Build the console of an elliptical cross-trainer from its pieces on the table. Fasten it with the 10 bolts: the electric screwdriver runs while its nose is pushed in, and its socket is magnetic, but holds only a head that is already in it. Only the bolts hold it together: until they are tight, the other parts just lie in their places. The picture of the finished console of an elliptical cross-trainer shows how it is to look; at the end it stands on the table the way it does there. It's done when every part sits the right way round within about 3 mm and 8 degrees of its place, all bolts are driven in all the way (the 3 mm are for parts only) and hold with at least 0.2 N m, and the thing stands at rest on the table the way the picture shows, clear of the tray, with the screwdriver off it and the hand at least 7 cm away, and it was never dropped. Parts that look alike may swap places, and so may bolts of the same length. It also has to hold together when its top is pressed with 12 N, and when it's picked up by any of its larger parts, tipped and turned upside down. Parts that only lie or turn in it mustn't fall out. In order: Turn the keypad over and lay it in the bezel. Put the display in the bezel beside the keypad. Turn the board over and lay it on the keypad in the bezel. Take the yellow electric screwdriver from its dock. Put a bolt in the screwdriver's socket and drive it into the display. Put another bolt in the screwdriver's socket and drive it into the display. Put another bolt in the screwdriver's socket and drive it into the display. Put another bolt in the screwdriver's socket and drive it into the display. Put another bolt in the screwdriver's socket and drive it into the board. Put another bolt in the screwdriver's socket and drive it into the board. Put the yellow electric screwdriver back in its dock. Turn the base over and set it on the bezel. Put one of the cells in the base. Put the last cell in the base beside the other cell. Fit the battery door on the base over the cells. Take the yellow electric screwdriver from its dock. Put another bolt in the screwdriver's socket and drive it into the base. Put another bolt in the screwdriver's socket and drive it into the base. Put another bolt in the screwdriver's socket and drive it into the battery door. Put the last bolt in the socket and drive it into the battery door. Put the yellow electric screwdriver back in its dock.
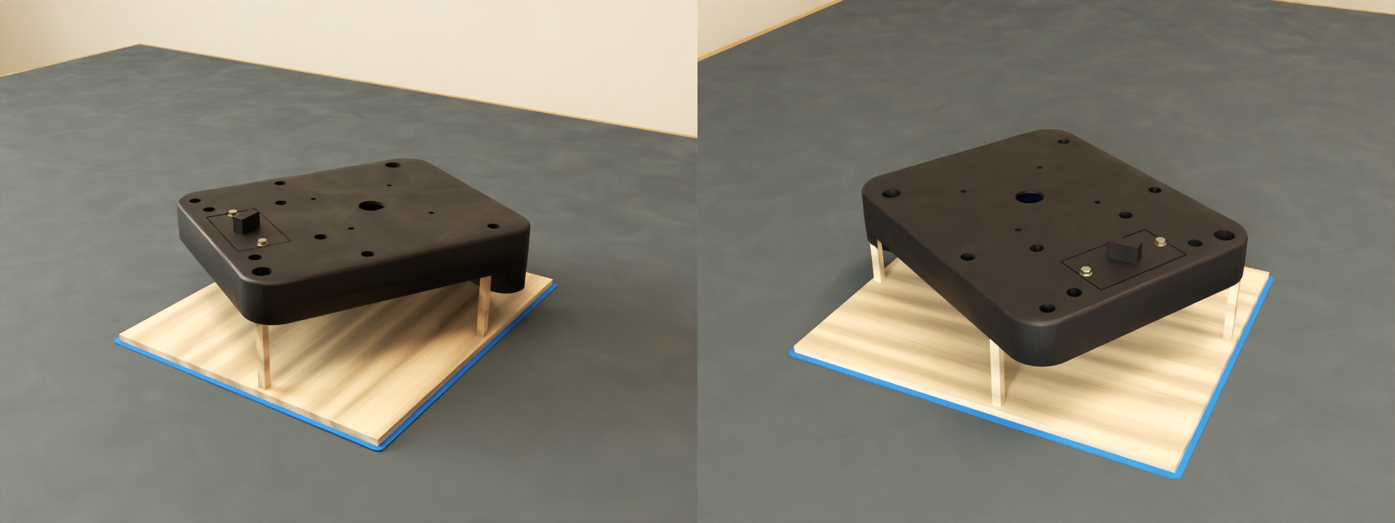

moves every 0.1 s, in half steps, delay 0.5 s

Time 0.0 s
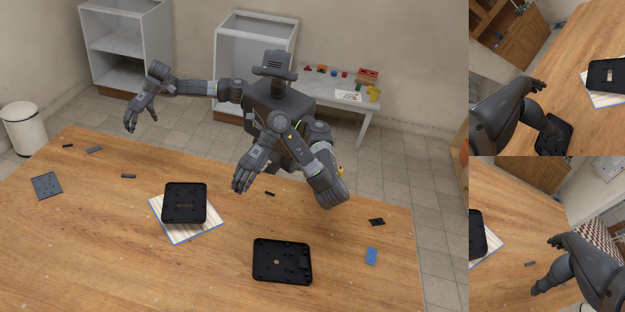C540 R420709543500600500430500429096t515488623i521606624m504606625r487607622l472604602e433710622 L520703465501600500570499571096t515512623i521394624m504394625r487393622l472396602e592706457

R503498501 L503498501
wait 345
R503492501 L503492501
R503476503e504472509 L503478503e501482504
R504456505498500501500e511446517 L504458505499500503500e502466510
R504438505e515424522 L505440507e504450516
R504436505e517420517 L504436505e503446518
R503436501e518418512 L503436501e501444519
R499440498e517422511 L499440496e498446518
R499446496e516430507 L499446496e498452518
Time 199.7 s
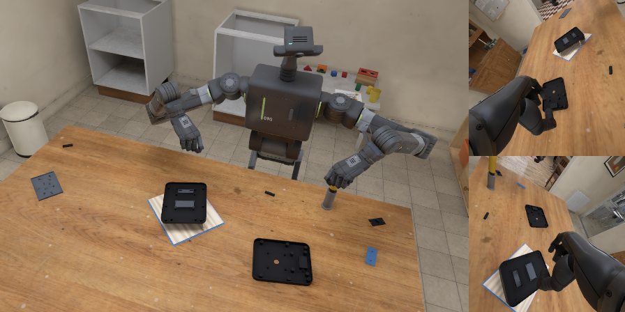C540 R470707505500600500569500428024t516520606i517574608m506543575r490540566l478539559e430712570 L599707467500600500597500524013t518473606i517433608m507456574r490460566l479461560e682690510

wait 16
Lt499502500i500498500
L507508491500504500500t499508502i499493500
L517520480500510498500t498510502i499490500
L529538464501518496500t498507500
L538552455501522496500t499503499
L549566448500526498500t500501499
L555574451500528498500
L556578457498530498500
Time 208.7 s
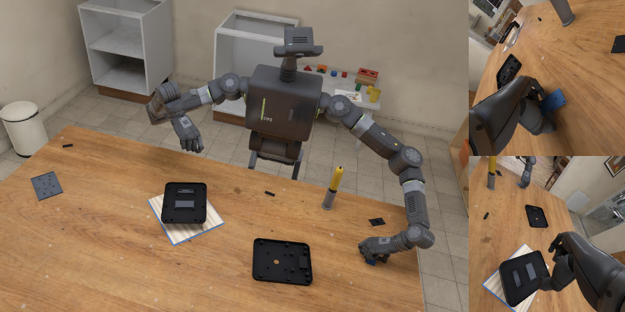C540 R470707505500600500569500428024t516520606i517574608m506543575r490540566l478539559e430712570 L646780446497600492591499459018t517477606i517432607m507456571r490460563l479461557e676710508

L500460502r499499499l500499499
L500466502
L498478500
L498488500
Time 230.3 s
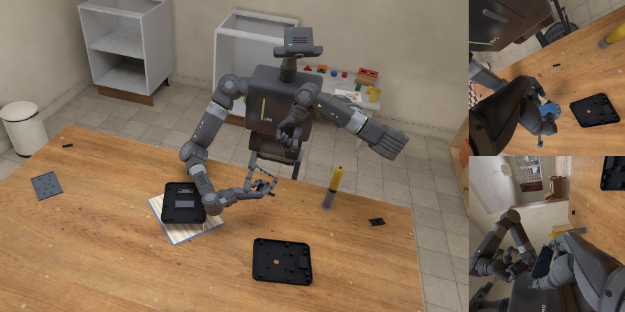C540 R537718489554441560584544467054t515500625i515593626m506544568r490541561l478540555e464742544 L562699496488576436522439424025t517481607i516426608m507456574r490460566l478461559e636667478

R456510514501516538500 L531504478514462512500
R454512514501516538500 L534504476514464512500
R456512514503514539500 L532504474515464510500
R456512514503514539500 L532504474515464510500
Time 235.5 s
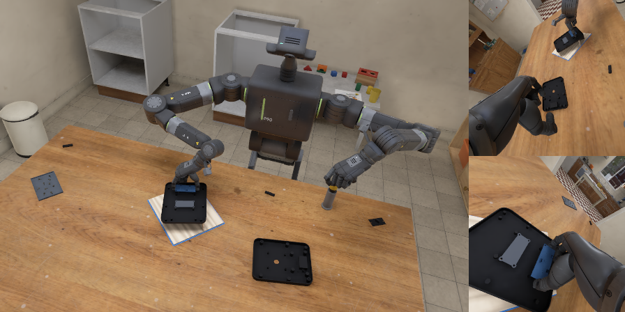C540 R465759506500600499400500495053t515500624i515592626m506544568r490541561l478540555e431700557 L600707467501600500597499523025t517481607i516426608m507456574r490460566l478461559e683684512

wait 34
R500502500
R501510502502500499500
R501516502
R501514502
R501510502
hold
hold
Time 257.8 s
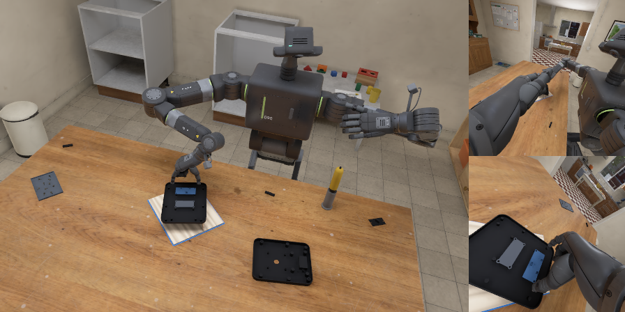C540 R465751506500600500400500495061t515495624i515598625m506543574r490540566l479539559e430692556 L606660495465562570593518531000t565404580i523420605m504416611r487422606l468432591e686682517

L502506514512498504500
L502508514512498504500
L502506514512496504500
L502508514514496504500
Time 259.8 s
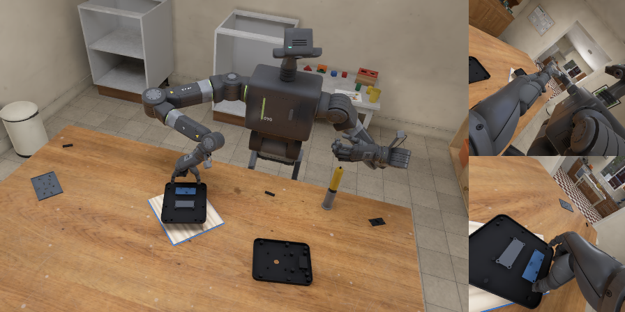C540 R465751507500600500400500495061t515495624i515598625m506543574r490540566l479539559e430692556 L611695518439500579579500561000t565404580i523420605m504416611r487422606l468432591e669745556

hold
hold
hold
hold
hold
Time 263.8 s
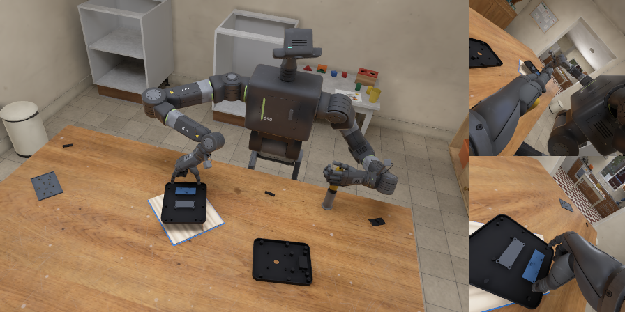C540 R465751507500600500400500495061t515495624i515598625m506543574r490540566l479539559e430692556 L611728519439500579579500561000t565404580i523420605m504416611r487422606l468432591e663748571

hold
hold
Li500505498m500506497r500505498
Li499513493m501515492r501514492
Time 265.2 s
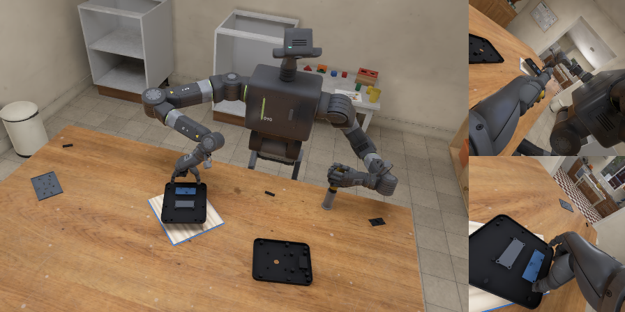C540 R465751507500600500400500495061t515495624i515598625m506543574r490540566l479539559e430692556 L613730521440500580580501560000t565404580i522440589m505440592r487443589l469431591e665746573

L498500500502498502500i500502497r501502497l501504498
L496498499i500503496m500502496r500503496l501504498
L494498499501498504500t499500500m500502496l500504498
L492496499501500504500i500502497m500502496r500502497l500504498
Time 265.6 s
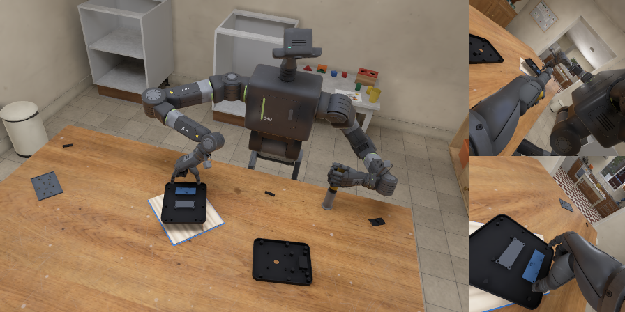C540 R465751507500600500400500495061t515495624i515598625m506543574r490540566l479539559e430692556 L613730521440500580580501560000t565404580i522441589m505445588r487443590l468433589e665746573

L490496499501500506500i500502497r500502497
L488496498501500506500m500502496
L486494498501500508500i500502497r500502497
L488494498501500508500i500502497m500502496l501502499
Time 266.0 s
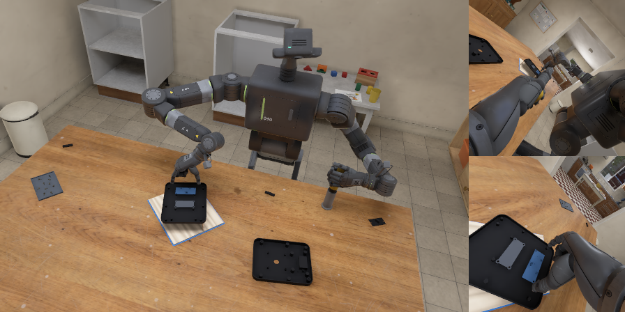C540 R465751507500600500400500495061t515495624i515598625m506543574r490540566l479539559e430692556 L612730521439499579579502561000t565404580i522443587m505446587r488446587l469436587e664747573

L488494496499500508500i500502497r500502497
L490496497499500508500i500502497m500501496
L488496498499500506500i500502497m500501496r500501497l500502499
L490496499499500506500i500502497m500501496r500501497
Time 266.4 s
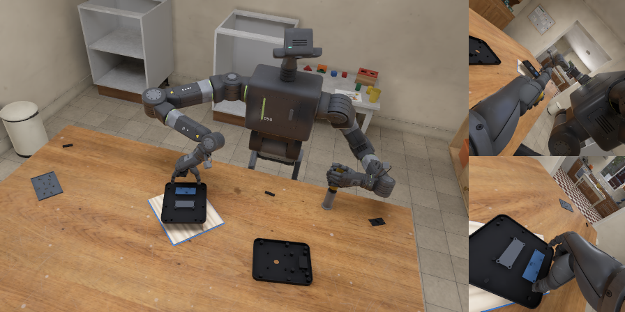C540 R465751507500600500400500495061t515495624i515598625m506543574r490540566l479539559e430692556 L611729521439496579579505561000t564404579i522445586m505449585r488448585l469439585e662748573

L492498499i500502497m500501496r500501497
L494498499499500504500i500502497m500501496r500501497l500501499
Li500502497m500501496r500501497l500501499
L500498500500500500500i500502497m500501496r500501497l500501499
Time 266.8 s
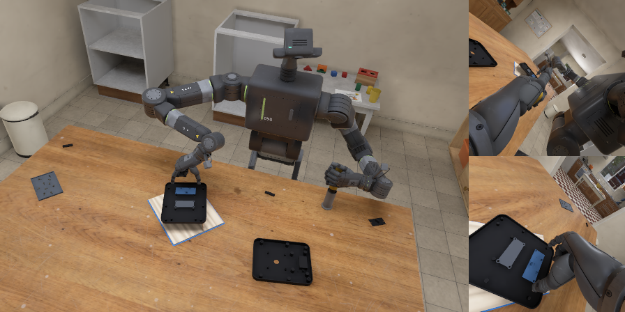C540 R465751507500600500400500495061t515495624i515598625m506543574r490540566l479539559e430692556 L609728520440493579579509561000t564404579i522447585m505451583r488451582l470441585e660749573

L502498500i500502497m500501496r500501497l500501499
L502492500500500498500m500501496r500501497l500501499
L502482500i500502496
L500470500m500501496r500501497l500501499
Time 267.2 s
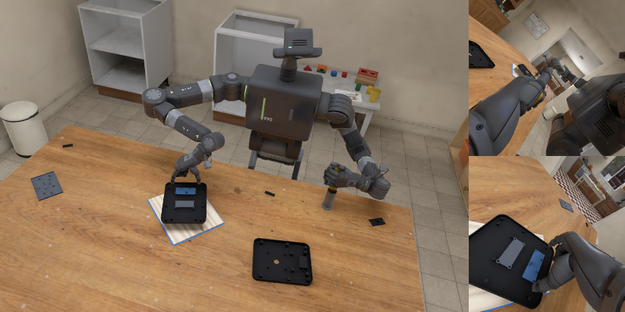C540 R465751507500600500400500495061t515495624i515598625m506543574r490540566l479539559e430692556 L608728520440491579578510561000t565404579i522449584m505453581r488452580l470443583e659750573

L500458500
L500444500m500501496r500501497l501501499
L500432500i500502496l501501499
L498426500m500501495
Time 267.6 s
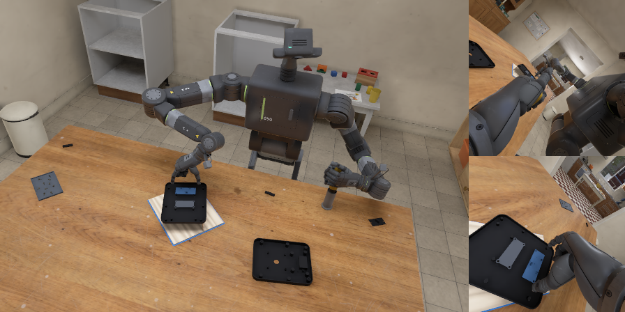C540 R465751507500600500400500495061t515495624i515598625m506543574r490540566l479539559e430692556 L608728520439492579578510561000t565404579i522450583m505454581r488454579l470444582e660749573

L498422498r500501496l500501499
L498424498l500501499
L500426498l500501499
L500438500m500501495r500501496l500501499
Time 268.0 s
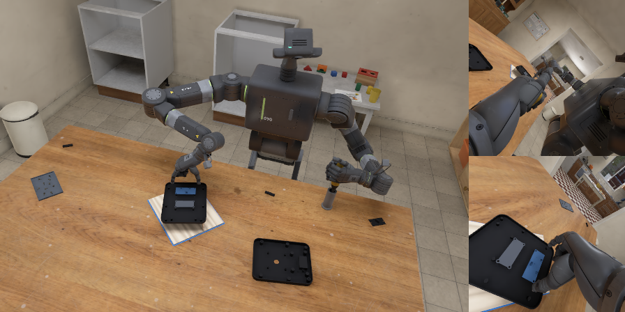C540 R465751507500600500400500495061t515495624i515598625m506543574r490540566l479539559e430692556 L608719521439492579578510561000t565405579i522451582m505456580r488455579l470445581e663748571

L500452500498500500500i500501496l500501499
L498470500l500501499
Li500501496l500501499
Lr500501496l500501499
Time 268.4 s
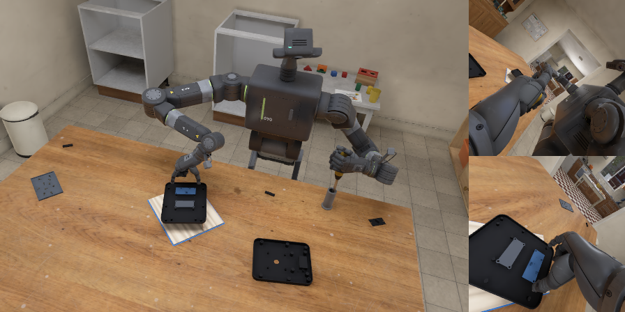C540 R465751507500600500400500495061t515495624i515598625m506543574r490540566l479539559e430692556 L608705520439492579578510561000t565405579i522452582m505456580r488456578l471447580e667745566

Li500501496l500501499
Ll500501499
Li500501496l500501499
Lm500500495l500501499
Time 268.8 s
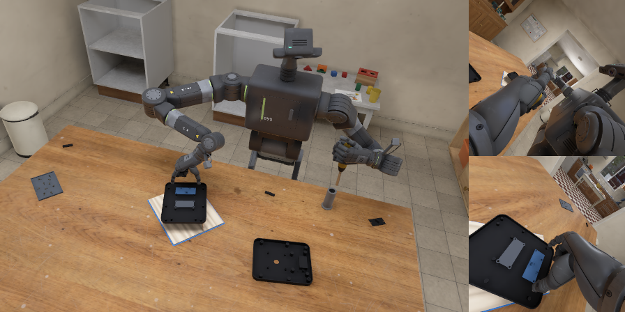C540 R465751507500600500400500495061t515495624i515598625m506543574r490540566l479539559e430692556 L608697520439492579579510561000t566405579i522452582m505457579r488456578l471448579e669744563

Ll500501499
Li500501496l500501499
hold
Lm500500495l501501499
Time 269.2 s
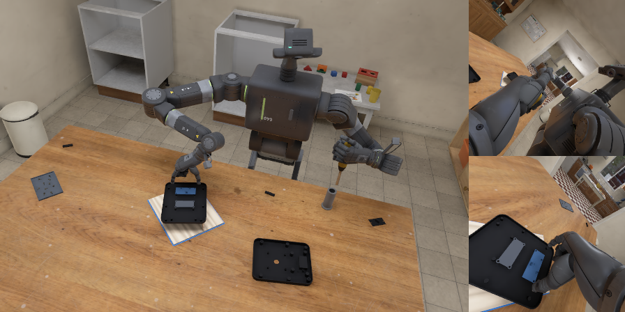C540 R465751507500600500400500495061t515495624i515598625m506543574r490540566l479539559e430692556 L608697520439492579579510561000t566405579i522453581m505457579r488457578l470449577e669744563

Li500501496
Ll500501499
hold
Lm500500495l500501499
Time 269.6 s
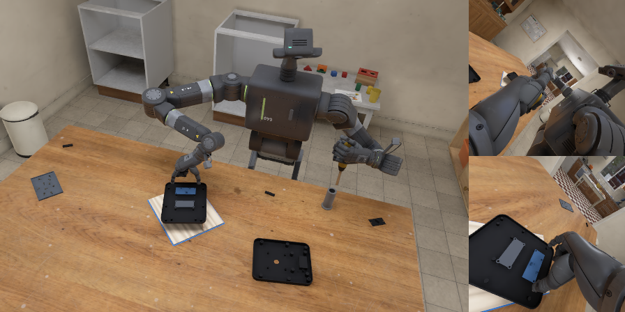C540 R465751507500600500400500495061t515495624i515598625m506543574r490540566l479539559e430692556 L608697520439492579579510561000t566405579i522453581m505458579r488457578l470450577e669744563

hold
hold
Lr500500496l500501499
Li500501496
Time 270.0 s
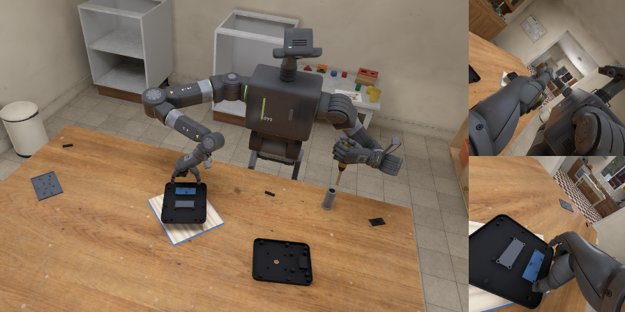C540 R465751507500600500400500495061t515495624i515598625m506543574r490540566l479539559e430692556 L608697520439492579579510561000t566405579i522453581m505458579r488457577l471451576e669744563

hold
hold
Lm500500495 B500498500
B500491500
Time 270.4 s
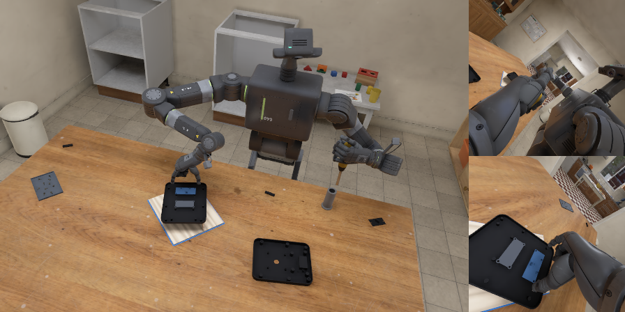C540 R465751507500600500400500495061t515495624i515598625m506543574r490540566l479539559e430692556 L608697520439492579579510561000t566405579i522453581m505458578r488457577l471451576e669744563

B500482500
Lr500500496 B500472500
B501462500
R494502501 B501453500
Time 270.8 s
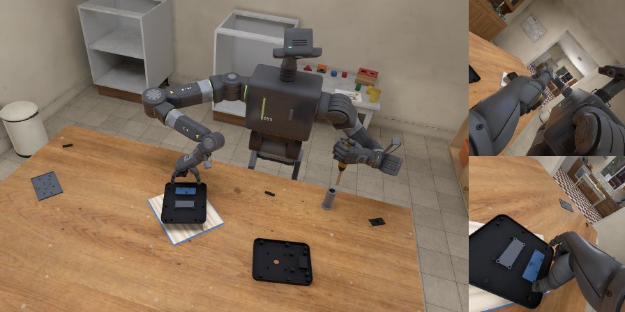C540 R465751507500600500400500495061t515495624i515598625m506543574r490540566l479539559e430692556 L608697520439492579579510561000t566405579i522454581m505458578r488458577l471451576e669744564

B501446500
B500441500
B501436500
B501432499
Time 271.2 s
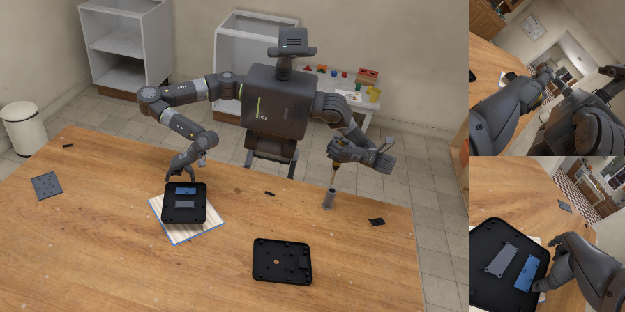C540 R455751509500600500400500495061t515495624i515598625m506543574r490540566l479539559e419692560 L598697523439492579578510561000t566405579i522454581m505458578r489458577l471452576e659744566

B501430499
B500430500
B501431500
B501433500
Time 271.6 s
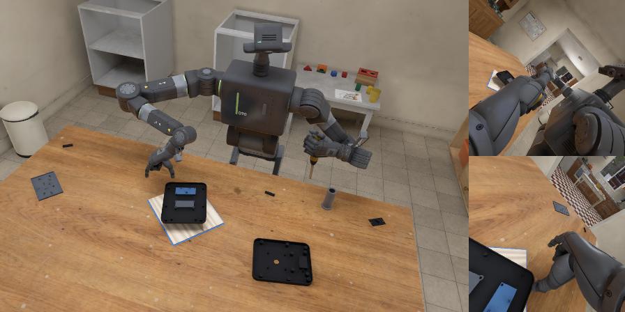C540 R432751516500600500400500495061t515495624i515598625m506543574r490540566l479539559e396692566 L575697530439492579578510561000t566405579i522454581m505458578r489458577l471452576e636744573

B501437500
B500443500
B500450500
B501457500
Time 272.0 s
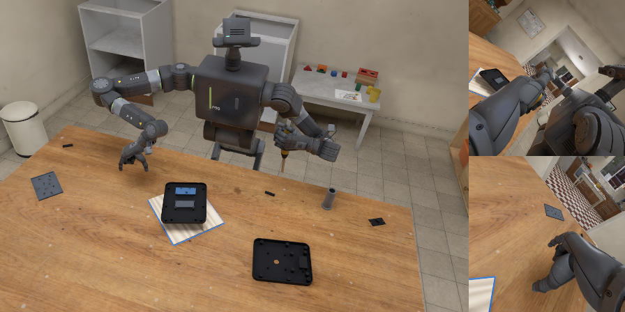C540 R403751524500600500400500495061t515495624i515598625m506543574r490540566l479539559e368692573 L546697538440492579579510561000t566405579i522454581m505458578r489458577l471452576e608744580

B501465500
B500473499
B500484500
hold
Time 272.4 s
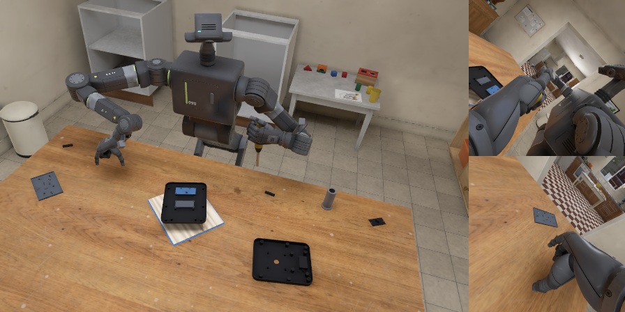C540 R379751531500600500400500495061t515495624i515598625m506543574r490540566l479539559e345692580 L522697544440492579579510561000t566405579i522454581m505458578r489458577l471452576e584744587

Ll500501498
hold
hold
hold
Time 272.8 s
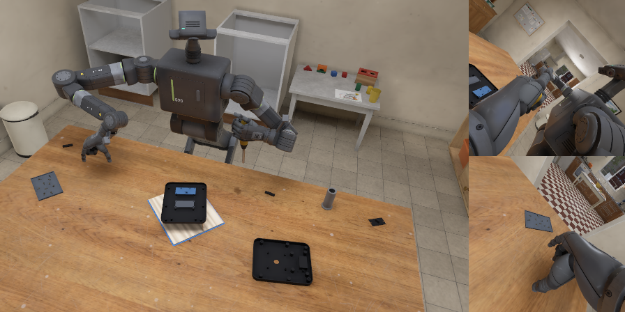C540 R368751534500600500400500496061t515495624i515598625m506543574r490540566l479539559e333692583 L511697547440492579579510561000t566405579i522454581m505458578r489458577l471452576e573744590

hold
hold
hold
hold
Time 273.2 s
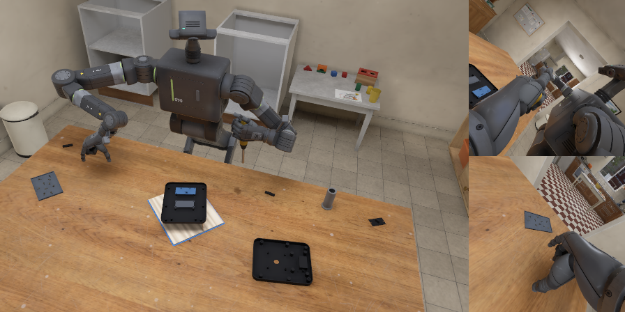C540 R369751533500600500400500495061t515495624i515598625m506543574r490540566l479539559e333692583 L512697547440492579579510561000t566405579i522454581m505458578r489458577l471452575e573744590

hold
hold
hold
hold
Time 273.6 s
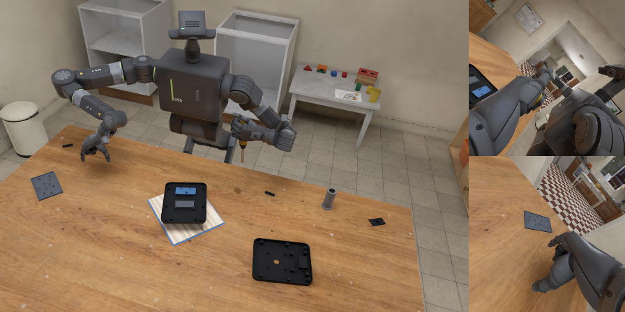C540 R368751534500600500400500495061t515495624i515598625m506543574r490540566l479539559e333692583 L512697547440492579579510561000t566405579i522454581m505458578r489458577l471452575e573744590

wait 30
E490498
E465495
E431490
E402486
E387484
E394485
E419489
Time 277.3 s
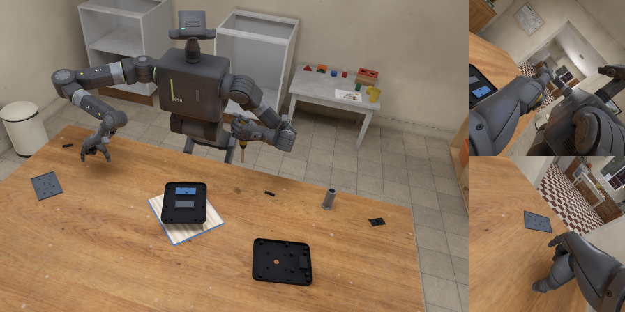C540 R368751534500600500400500495061t515495624i515598625m506543574r490540566l479539559e333692583 L512697547440492579579510561000t566405579i522454581m505458578r489458577l471452575e573744590

hold
hold
hold
hold
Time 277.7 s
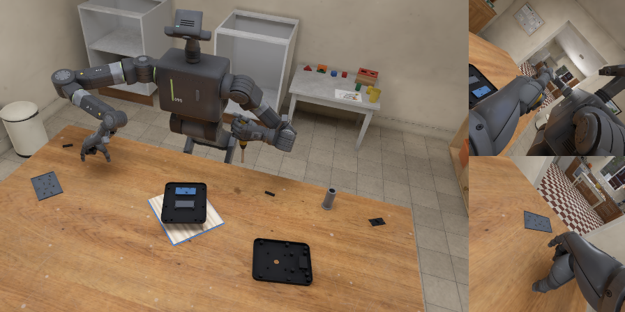C540 R368751534500600500400500495061t515495624i515598625m506543574r490540566l479539559e333692583 L512697547440492579579510561000t566405579i522454581m505458578r489458577l471452575e573744590

hold
hold
hold
hold
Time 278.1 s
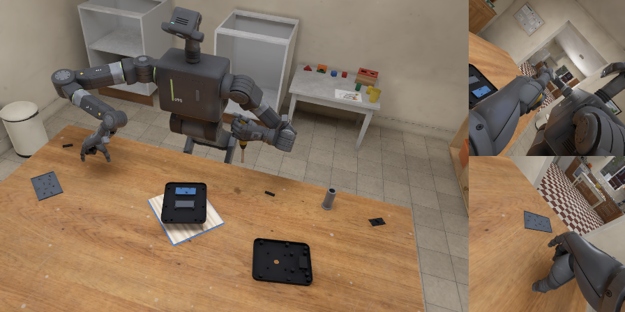C540 R368751534500600500400500495061t515495624i515598625m506543574r490540566l479539559e333692583 L512697547440492579579510561000t566405579i522454581m505458578r489458577l471452575e573744590

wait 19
Rt500499500i500502500
Rt500496500i500505499
Rt500494499i500506498
Rt501495499
hold
hold
hold
hold
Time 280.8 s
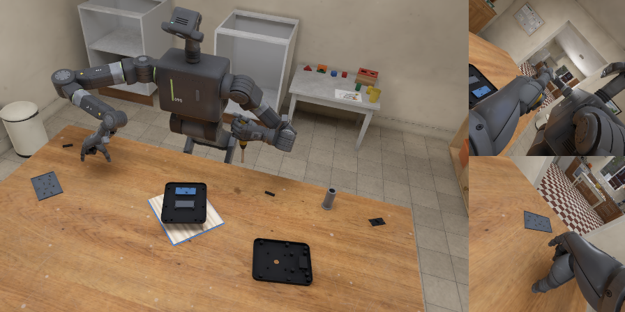C540 R368751534500600500400500495068t515491624i515603624m506543574r490540566l479539559e333692583 L512697547440492579579510561000t566405579i522454581m505458578r489458577l471452575e573744590

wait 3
R496500497t500502501i501491502
R481506490500492500500t499508502i500485502
R462512480500484500500t500511501i500483494
R440524469500474500500t500513501i500486489
R424530459500468500500i501488484
R408536452500462500500i501490489
R403534446500458500500t500501497i502490494
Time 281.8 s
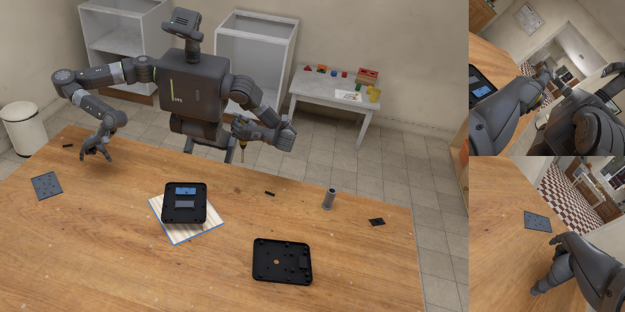C540 R368751533500600500400500495068t515489623i515600625m506543574r490540566l479539559e333692584 L512697547440492579579510561000t566405579i522454581m505458578r489458577l471452575e573744590

R400532445500456500500t500505492i501491498
R402530444498456501500t500510485i501489500
R405528447497460499500t500511484i501489500e495494521
R411528453497462499500t501510489i501495500
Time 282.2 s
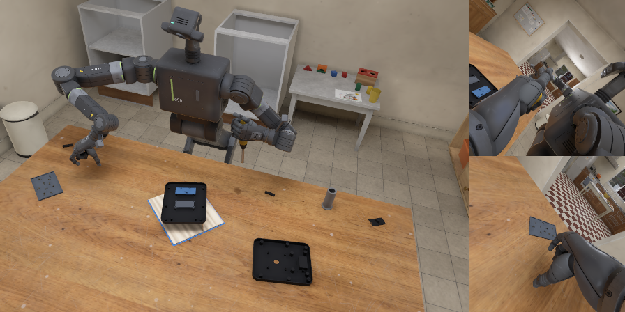C540 R356756527500600500403500478042t515504626i516578611m506543574r490540566l479539559e330692593 L512697547440492579579510561000t566405579i522454581m505458578r489458577l471452575e573744590

R427530462498470501500t501510495i500496500
R449538473498478501500t501510499i500498500
R474540485498488501500t501510500
R490536494t501510500
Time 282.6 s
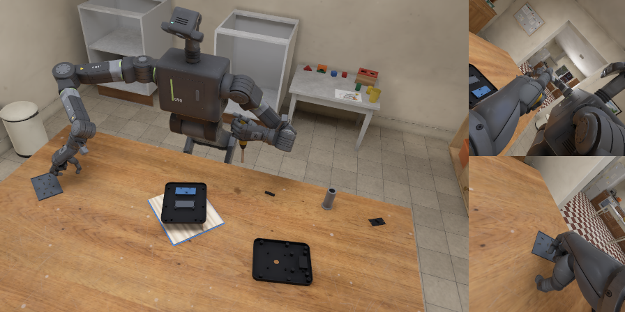C540 R337762517500600501413500451027t516512614i517566608m506543574r490540566l479539559e329691599 L511697547440492579579510561000t566405579i522454581m505458578r489458577l471452575e573744590

R499522498t500502498i501495498m500500499r500500499l500500499
Rt501508495i502488494m500500497r500500497l500500498
R500500500500500500500t502514492i504483490m500500497l501500497
Rt502516493m500500497r500500497
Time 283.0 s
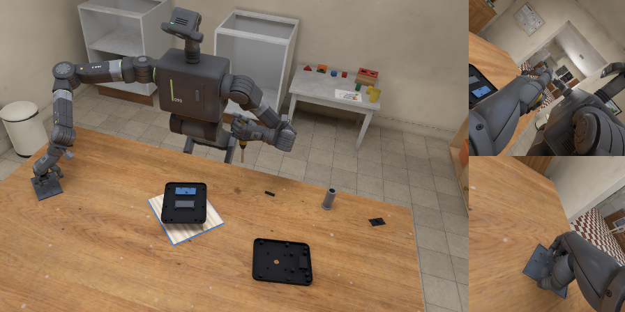C540 R324769510500600500423500436012t517525607i518561608m506543574r490540566l479539559e329693598 L511697547440492579579510561000t566405579i522454581m505458578r489458577l471452575e573744590

Rt500496504i498511505m500500502r500500502l500500502
Rt499496503r500500502l500500502
Rt499495503i498509504r500500502
Rm500500502r500500501l500500501
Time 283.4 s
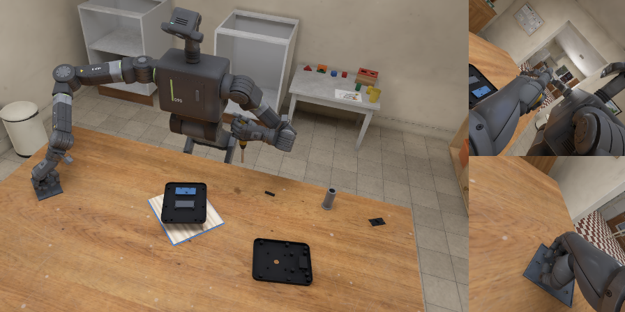C540 R324773510500600500424500435000t518534604i520552604m506543572r490540564l478539558e329694597 L511697547440492579579510561000t566405579i522454581m505458578r489458577l471452575e573744590

Rt500499501r500500501
hold
hold
hold
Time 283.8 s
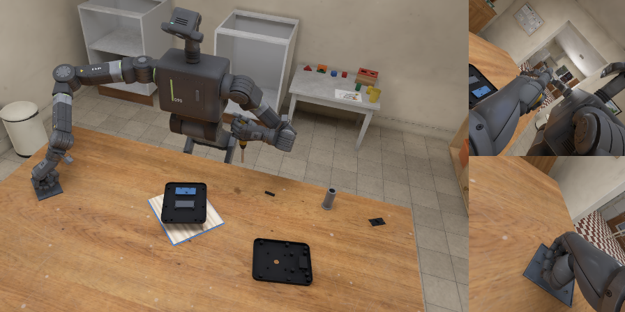C540 R324773510500600500424500435001t518535605i518559607m507543573r490540565l479539559e329694598 L511697547440492579579510561000t566405579i522454581m505458578r489458577l471452575e573744590

hold
R501502497
R503506496
R504510495
R504512495
R504512495
R504512495
R504512498
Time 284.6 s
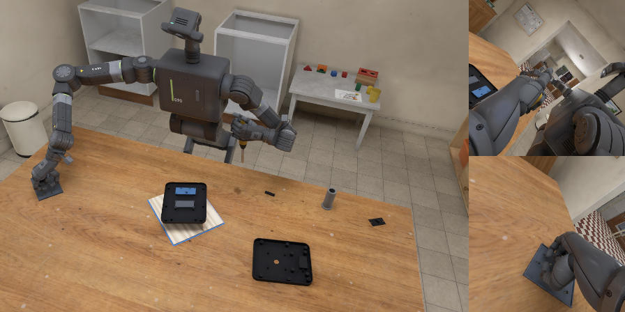C540 R324774510500600500424500435003t517534606i518560608m507543574r490540566l479539559e329694597 L511697547440492579579510561000t566405579i522454581m505458578r489458577l471452575e573744590

R504512498
R502512499
R502512499
R500512500
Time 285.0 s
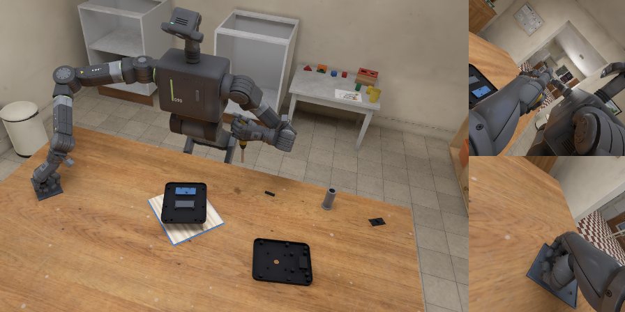C540 R325776509500600500424500435003t517534606i518560608m507543574r490540566l479539559e330695596 L511697547440492579579510561000t566405579i522454581m505458578r489458577l471452575e573744590

R500512500
R498512501
R500512500
R500508500
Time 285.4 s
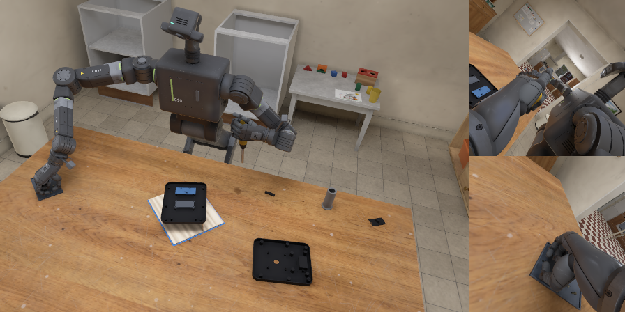C540 R325779509500600500424500435003t517534606i518560608m507543574r490540566l479539559e330696595 L511697547440492579579510561000t566405579i522454581m505458578r489458577l471452575e573744590

R500498500
Ri500501501
hold
hold
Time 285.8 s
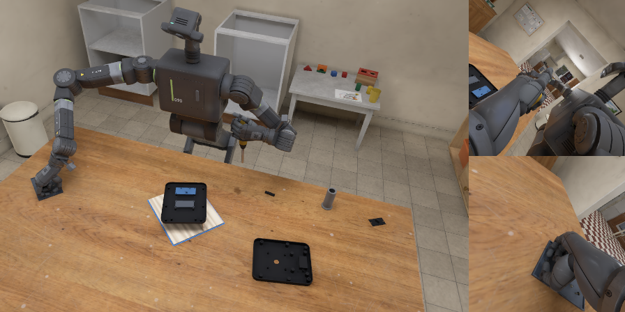C540 R325781509500600500424500435003t517534606i518560607m507543574r490540566l479539559e330697594 L511697547440492579579510561000t566405579i522454581m505458578r489458577l471452575e573744590

hold
hold
hold
hold
